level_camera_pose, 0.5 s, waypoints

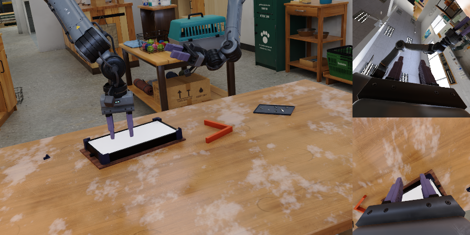R -209 457 1145, -1 100 1, -99 -1 -12, 46. L -46 291 1504, -77 -36 -53, 40 38 -84, 42. Base. Camera 583, -3 35 94, 100 10 0
R448614536499600501401499488046 L488573626423464447540538416042 B500500500

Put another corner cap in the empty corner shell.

R411621553499600501424500435046
